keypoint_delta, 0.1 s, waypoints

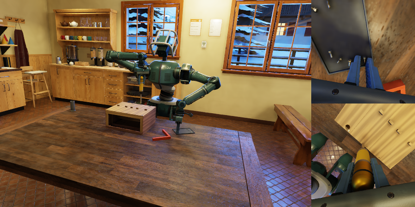R -103 276 1598, 0 100 0, -82 0 -58, 31. L 192 591 1375, -5 99 -12, -16 -12 -98, 12. Base. Camera 1369, 1 27 96, 100 -5 0

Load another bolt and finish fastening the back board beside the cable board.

R500501500475500482525501518 L500501500502501505500500496 B500500500
